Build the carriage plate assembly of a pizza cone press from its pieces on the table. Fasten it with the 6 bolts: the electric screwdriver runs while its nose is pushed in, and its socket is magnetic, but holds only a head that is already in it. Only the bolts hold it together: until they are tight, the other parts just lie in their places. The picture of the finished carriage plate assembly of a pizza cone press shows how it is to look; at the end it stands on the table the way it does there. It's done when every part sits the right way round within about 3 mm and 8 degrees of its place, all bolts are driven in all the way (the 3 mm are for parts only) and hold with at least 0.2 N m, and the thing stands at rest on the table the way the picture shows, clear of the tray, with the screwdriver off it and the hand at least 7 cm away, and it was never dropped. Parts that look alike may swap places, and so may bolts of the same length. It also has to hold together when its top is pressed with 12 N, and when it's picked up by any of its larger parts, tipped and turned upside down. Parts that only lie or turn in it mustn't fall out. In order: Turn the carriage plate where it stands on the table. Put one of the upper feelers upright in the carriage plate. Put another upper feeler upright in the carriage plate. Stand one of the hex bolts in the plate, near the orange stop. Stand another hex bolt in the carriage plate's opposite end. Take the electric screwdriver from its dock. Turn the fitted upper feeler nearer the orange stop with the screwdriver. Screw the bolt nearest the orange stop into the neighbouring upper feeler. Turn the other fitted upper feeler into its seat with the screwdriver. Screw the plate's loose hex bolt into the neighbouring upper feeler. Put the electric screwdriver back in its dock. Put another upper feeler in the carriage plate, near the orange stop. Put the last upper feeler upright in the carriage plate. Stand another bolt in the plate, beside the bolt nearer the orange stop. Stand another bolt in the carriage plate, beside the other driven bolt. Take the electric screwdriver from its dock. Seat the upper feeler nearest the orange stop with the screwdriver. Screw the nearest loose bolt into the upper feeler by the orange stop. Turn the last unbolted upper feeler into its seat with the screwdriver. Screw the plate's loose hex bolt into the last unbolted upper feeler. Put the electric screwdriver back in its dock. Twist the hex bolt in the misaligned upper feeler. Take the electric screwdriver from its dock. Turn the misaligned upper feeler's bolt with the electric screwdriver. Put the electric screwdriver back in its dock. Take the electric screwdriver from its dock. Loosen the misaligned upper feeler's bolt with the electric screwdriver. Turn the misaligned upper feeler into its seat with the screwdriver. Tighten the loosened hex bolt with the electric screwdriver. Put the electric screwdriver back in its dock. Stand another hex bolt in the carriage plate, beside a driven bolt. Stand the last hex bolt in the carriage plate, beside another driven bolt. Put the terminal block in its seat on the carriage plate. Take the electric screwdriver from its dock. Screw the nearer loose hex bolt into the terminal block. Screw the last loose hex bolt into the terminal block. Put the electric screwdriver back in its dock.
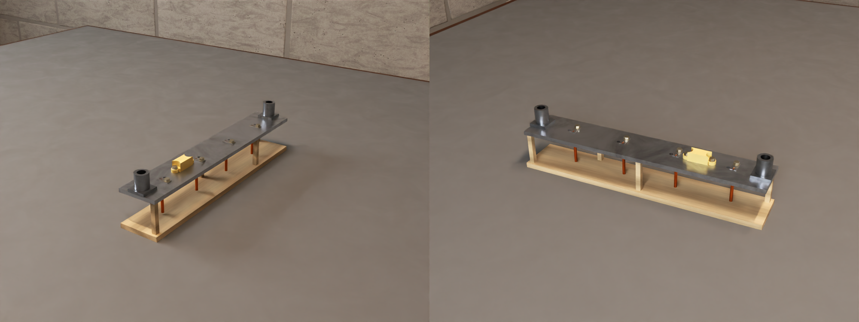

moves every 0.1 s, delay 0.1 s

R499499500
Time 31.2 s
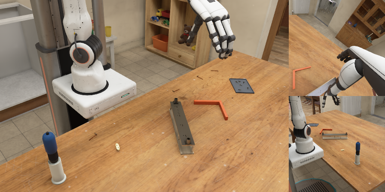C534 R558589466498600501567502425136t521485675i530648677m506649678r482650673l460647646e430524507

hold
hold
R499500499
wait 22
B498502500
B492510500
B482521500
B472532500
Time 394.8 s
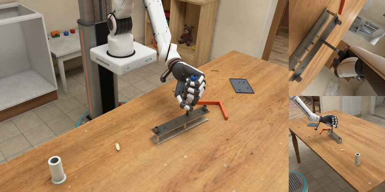C534 R540640443470519407595518473000t549591645i529559591m508556592r486551586l469548581e491536564

hold
hold
R497504502
hold
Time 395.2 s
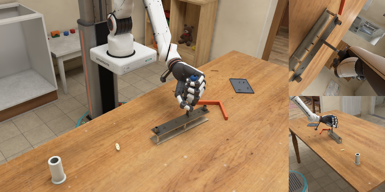C534 R541640443470519407595518473000t549591645i529559591m508556592r486551586l469549581e491536564

R498504502
hold
hold
hold
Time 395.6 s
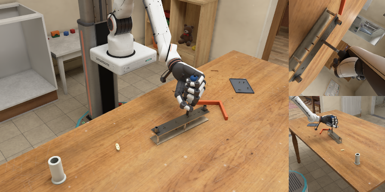C534 R541640443470519407595518473000t549591645i529559591m508556592r486551586l469549581e491536564

Ri500507492l499509490
Rm500509493
R498504502
hold
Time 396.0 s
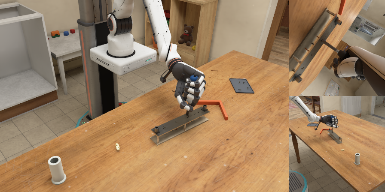C534 R541640443470519407595518473000t549591645i529559591m508556592r486551586l469548581e491536564

hold
hold
hold
hold
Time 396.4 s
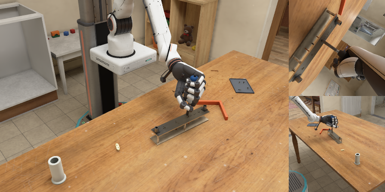C534 R541640443470519407595518473000t549591645i529559591m508556592r486551586l468548581e491536564

hold
hold
hold
hold
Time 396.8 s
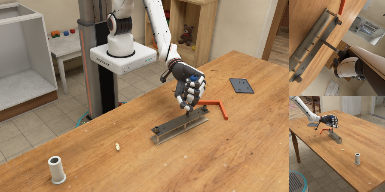C534 R541640443470519407595518473000t549591645i529559591m508556592r486551586l468548581e491536564

hold
hold
hold
hold
